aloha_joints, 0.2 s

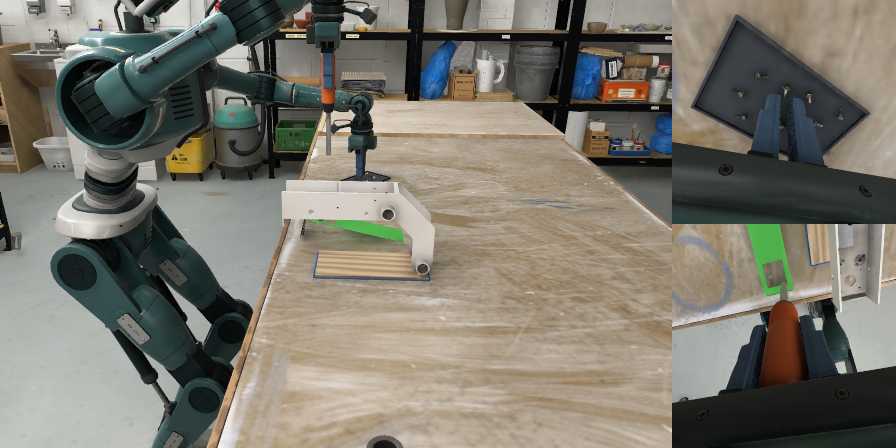R joints 119 10 -90 80 -62 100 72, 427 10 368, 0 -1 -100, 0 -100 1, 29. L joints 55 57 -59 71 -107 85 172, 502 447 29, 0 0 -100, 30 95 0, 9. Torso joints 353. Base. Camera 487 -1218 560, -3 92 -39, 100 4 0
[0.959, 0.996, -1.031, 1.243, -1.874, 1.478, 3.004, 0.08, 2.075, 0.176, -1.574, 1.393, -1.090, 1.740, 1.262, 0.26, 0.353, 0.000, 0.000, 0.000]

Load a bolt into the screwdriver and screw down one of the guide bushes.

[0.955, 0.996, -1.031, 1.244, -1.874, 1.474, 3.004, 0.09, 2.076, 0.176, -1.573, 1.392, -1.089, 1.742, 1.262, 0.00, 0.353, 0.000, 0.000, 0.000]
